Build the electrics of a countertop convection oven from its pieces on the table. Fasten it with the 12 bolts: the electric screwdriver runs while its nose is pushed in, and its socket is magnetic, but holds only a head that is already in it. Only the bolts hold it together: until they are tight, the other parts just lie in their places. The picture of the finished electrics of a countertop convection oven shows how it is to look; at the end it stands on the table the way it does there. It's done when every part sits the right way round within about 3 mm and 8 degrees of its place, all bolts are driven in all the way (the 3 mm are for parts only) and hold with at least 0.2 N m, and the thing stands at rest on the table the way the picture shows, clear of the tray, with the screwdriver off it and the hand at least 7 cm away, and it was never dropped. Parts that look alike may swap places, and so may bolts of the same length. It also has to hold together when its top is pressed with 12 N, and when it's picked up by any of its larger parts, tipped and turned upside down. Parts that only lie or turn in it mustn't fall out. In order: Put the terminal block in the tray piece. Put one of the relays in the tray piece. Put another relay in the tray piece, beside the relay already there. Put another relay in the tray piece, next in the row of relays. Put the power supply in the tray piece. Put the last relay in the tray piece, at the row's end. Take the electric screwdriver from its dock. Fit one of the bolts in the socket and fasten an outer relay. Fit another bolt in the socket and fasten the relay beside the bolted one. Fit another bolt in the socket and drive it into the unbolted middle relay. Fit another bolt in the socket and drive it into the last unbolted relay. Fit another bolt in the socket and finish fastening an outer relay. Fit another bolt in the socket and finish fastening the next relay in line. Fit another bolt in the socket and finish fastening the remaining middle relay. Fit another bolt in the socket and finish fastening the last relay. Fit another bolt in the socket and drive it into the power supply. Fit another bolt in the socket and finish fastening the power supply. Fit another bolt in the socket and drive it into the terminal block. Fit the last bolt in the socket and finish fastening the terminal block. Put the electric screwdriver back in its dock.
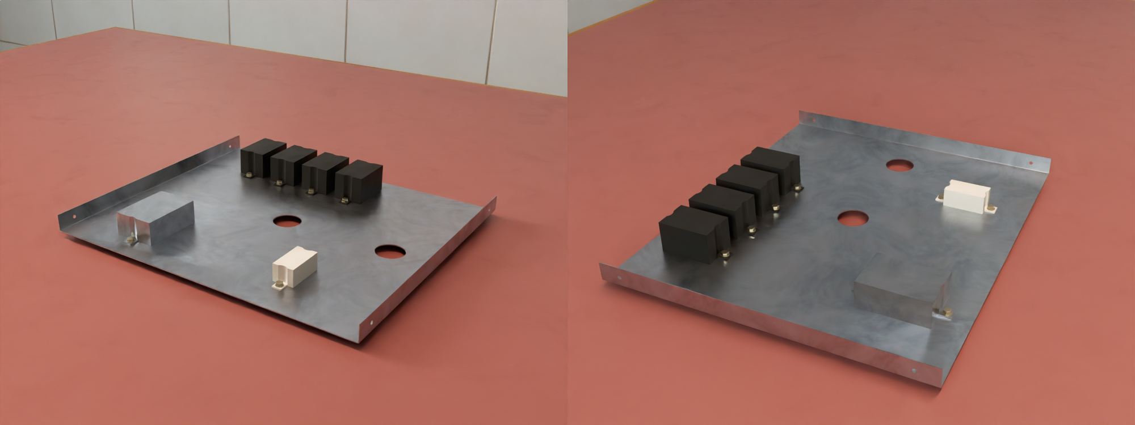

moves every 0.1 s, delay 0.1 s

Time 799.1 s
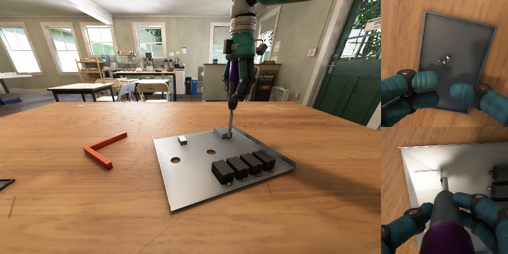C524 R532519351499600498535499407019t500481645i512517646m488519647e582468296 L385546296501600500520500402010t500514629i512487631m488487631e365448235 E500524

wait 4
Ri500478490
hold
hold
hold
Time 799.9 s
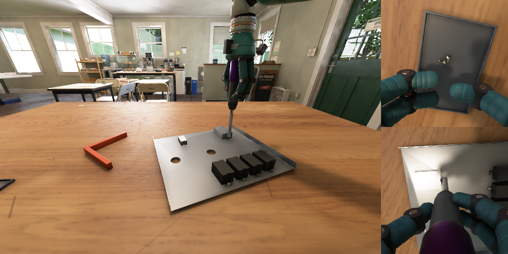C524 R532519351499600498535499407019t500481645i512517646m488519647e582468296 L385546296501600500520500402010t500514629i512487631m488487631e365448235 E500524

hold
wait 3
R500498502 L500503500
R499498504501500501500 L501507500500499500500t500499500i500501500
R499499503 L503513500500497500500e503500510
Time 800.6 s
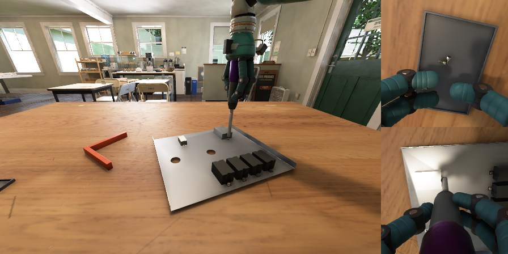C524 R532519351499600498535499407019t500481645i512517646m488519647e581468296 L385547296501600500520500402010t500514629i512487631m488487631e365448235 E500524

R500500502 L503518500500496500500m500501500
R500501501 L503518500500496500500
R499501501 L503518498
R500501500 L502514499500498500500
